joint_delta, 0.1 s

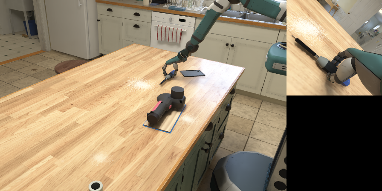R joints -2 64 91 -12 0, 677 41 21, 0 0 -100, 100 4 0, 37, tips 16 26 123, 23 78 125, 6 78 124. Torso joints 698. Base. Camera 78 1395 653, 45 -76 -47, -85 -52 4

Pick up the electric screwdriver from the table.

R499501499499501521t499483501i500505500m500505502 B500500500
